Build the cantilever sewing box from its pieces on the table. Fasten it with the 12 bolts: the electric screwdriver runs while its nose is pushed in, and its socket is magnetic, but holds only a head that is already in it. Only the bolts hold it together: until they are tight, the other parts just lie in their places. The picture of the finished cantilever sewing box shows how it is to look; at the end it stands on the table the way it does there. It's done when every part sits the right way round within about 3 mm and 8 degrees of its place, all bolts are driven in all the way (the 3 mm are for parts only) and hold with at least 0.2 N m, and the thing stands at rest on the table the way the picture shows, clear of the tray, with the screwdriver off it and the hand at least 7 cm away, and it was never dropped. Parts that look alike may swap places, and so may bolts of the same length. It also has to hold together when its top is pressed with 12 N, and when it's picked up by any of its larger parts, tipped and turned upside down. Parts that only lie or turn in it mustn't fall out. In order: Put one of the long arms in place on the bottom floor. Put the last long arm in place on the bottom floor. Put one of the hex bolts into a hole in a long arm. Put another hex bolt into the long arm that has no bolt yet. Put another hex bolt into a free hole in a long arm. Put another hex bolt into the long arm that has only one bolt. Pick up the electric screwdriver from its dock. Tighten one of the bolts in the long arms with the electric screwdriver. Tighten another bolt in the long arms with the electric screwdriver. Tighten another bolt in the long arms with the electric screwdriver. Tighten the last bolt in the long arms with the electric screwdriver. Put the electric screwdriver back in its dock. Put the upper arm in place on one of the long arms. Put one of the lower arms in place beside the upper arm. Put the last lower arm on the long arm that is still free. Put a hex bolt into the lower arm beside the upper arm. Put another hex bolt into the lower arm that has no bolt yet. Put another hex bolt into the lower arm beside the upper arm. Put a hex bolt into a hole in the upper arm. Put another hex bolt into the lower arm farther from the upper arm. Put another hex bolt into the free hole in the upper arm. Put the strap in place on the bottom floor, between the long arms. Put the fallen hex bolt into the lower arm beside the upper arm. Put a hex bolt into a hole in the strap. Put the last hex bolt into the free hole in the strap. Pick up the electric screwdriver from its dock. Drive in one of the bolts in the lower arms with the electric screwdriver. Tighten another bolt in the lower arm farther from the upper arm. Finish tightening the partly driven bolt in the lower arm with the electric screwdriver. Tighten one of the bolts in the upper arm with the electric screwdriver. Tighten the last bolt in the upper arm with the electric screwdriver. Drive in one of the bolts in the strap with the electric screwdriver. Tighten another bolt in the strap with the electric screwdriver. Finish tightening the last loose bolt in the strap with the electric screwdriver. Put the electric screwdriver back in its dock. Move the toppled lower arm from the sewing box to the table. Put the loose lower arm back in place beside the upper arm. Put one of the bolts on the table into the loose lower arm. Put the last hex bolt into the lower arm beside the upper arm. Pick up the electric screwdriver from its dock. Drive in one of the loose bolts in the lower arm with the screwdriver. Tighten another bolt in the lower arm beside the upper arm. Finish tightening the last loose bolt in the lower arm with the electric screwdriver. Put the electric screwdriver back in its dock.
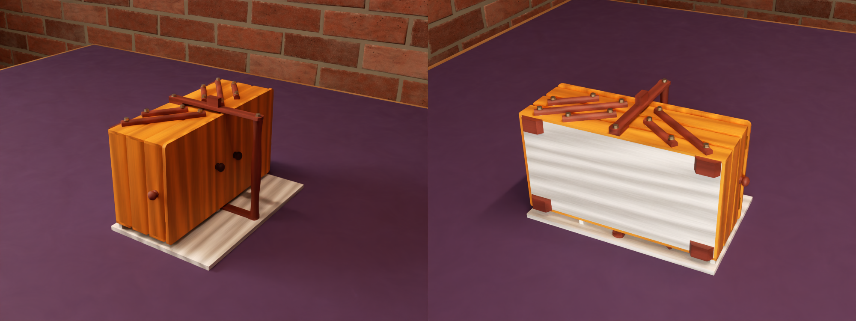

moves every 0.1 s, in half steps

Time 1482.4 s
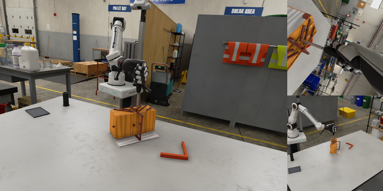C517 R501546452516533407599500517000t592636613i531550589m508551578r483552569l458562570e447464590

hold
hold
hold
hold
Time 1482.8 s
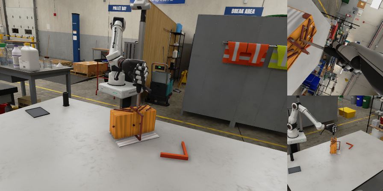C517 R501546452516533407599500517000t592636613i531550589m508551578r483552569l458562570e447464590

R499498504
hold
R501498504
R501498502
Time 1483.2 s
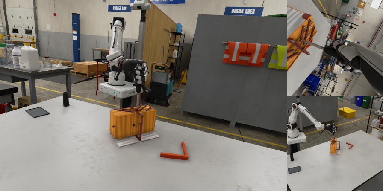C517 R501546452516533407599500517000t592636613i531550589m508551578r483552569l458562570e447464590

R501498504
hold
R498498506
R497498505
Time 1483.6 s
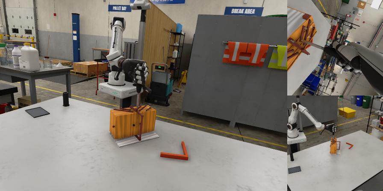C517 R501546452516533407599500517000t592636613i531550589m508551578r483552569l458562570e447464590

R495498503r500502498
R496498501
R498498499
R500498500
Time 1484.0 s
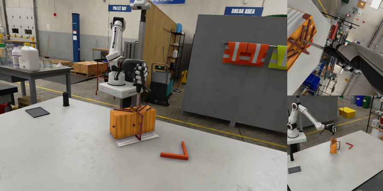C517 R500546452516533407599499517000t592636613i531550589m508551578r483552569l458562570e447464590

R502498501
R501498502
R501498504
hold
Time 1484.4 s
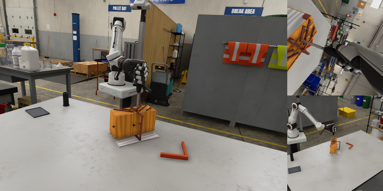C517 R501546452516533407599500517000t592636613i531550589m508551578r483552569l458562570e447464590

R499498504
hold
hold
hold
hold
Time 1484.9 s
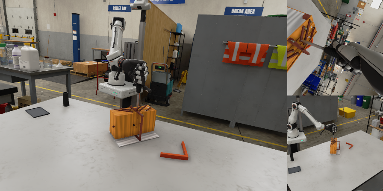C517 R501546452516533407599500517000t592636613i531550589m508551578r483552569l458562570e447464590

hold
hold
hold
hold
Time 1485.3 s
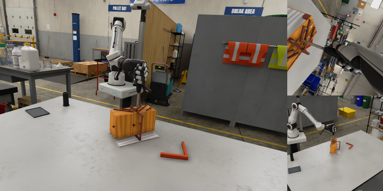C517 R501546452516533407599500517000t592636613i531550589m508551578r483552569l458562570e447464590

hold
hold
hold
hold
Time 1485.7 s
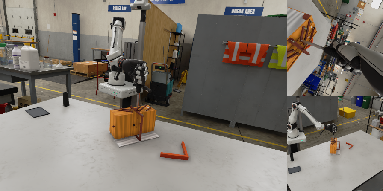C517 R501546452516533407599500517000t592636613i531550589m508551578r483552569l458562570e447464590

hold
R498502501
R498506499
R499510498
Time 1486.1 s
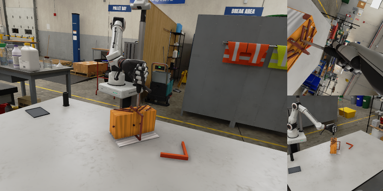C517 R501547452516533407599500517000t592636613i531550589m508551578r483552569l458562570e447464590

R499512498
R501512498
R500508500
Rr500502498
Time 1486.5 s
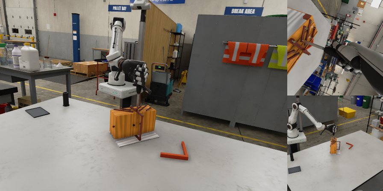C517 R501548451516535408599499517000t592636613i531550589m508551578r483552569l458562570e447465589

hold
hold
hold
R499508502
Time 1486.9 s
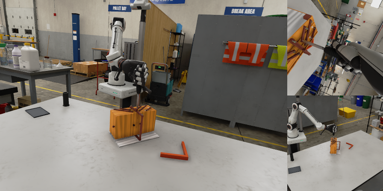C517 R501548451516535408599499517000t592636613i531550589m508551578r483552568l458562570e447465589

hold
hold
hold
hold
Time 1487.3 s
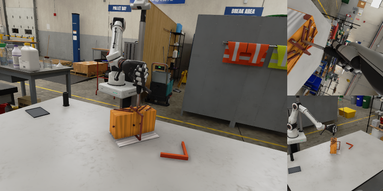C517 R501548451516535408599500517000t592636613i531550589m508551578r482552568l458562570e447465589

hold
hold
hold
hold
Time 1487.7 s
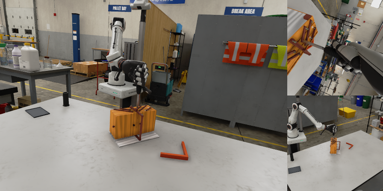C517 R501548451516535408599500517000t592636613i531550589m508551578r482552568l458562570e447465589

R497506503
hold
hold
R499506502
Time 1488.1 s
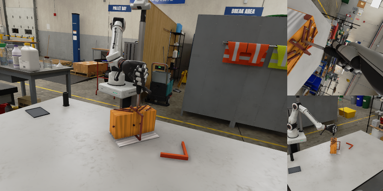C517 R501549451516535408599499517000t592636613i531550589m508551578r482552568l458562570e447465589

hold
hold
R499506502
hold
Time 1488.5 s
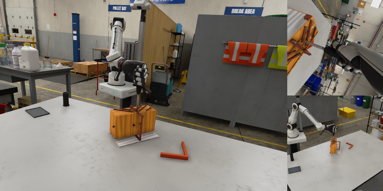C517 R501549451516535408599499517000t592636613i531550589m508551578r482552568l458562570e447465589

R499506502
hold
hold
R499506502
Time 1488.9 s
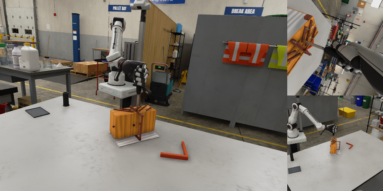C517 R501549451516535408599499517000t592636613i531550589m508551578r482552568l458562570e447465588

hold
hold
R499506502
hold
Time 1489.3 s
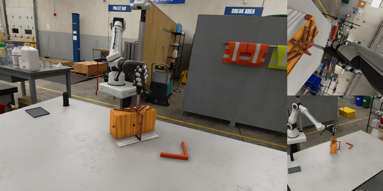C517 R501549451516535408599500517000t592636613i531550589m508551578r482552568l458562570e447465588

hold
hold
hold
R498506501r500502497
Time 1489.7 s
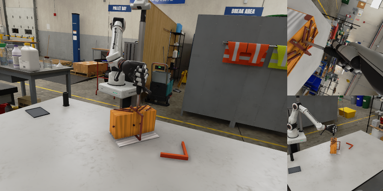C517 R501549451516535408598500517000t592636613i531550589m508551578r482552568l458562570e447465588

hold
hold
R499508502
hold
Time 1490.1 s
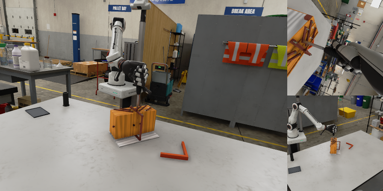C517 R501549451516535408599499517000t591636613i531550589m508551578r482552568l458562570e447465588

hold
hold
hold
hold
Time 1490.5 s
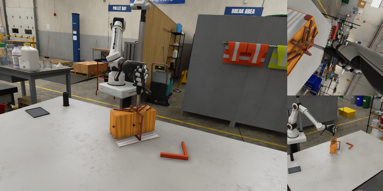C517 R501549451516536408599499517000t591636613i531550589m508551578r482552568l458562570e447465588

hold
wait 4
R499504504
R498496508
R496492509
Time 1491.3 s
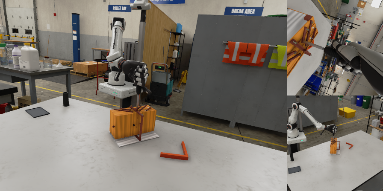C517 R501549452516535408599500517000t592636613i531550589m508551578r482552568l458562570e447465589

R496494507
hold
hold
hold
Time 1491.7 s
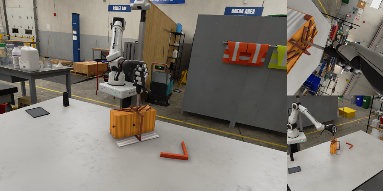C517 R501548452516534407599500517000t592636613i531550589m508551578r482552568l458562570e447464590

hold
R499500502
R500500500
hold
R498498501
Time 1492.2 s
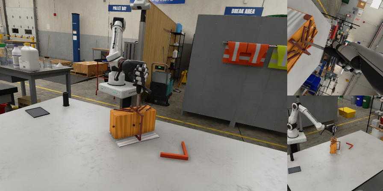C517 R501548452516534407599500517000t592636613i531550589m508551578r482552568l458562570e447464589

hold
hold
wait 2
R499488502
R499472502
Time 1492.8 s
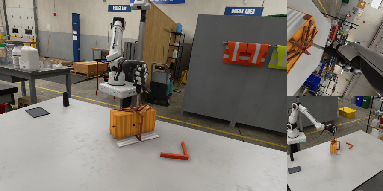C517 R501548452516534407599500517000t592636613i531550589m508551578r483552568l458562570e447464590

R499464502
R499478502
R499492502
hold
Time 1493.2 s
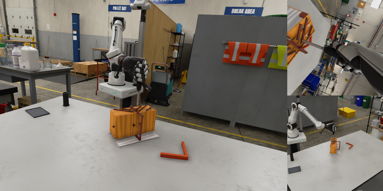C517 R501543452516533407599500517000t592636613i531550589m508551578r483552568l458562570e447463592

hold
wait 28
R501496504
R503488511
R505482520
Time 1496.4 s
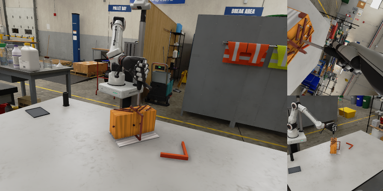C517 R501542453516533407599500517000t592636613i531550589m508551578r483552568l458562570e447463593

R508486533
R512496542
R514502541
R512504532
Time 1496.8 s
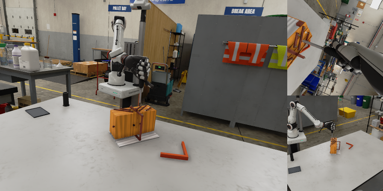C517 R504542461516533407599500517000t592636613i531550589m508551578r483552568l458562570e447461599

R506504524
R503504519502498501500
hold
hold
hold
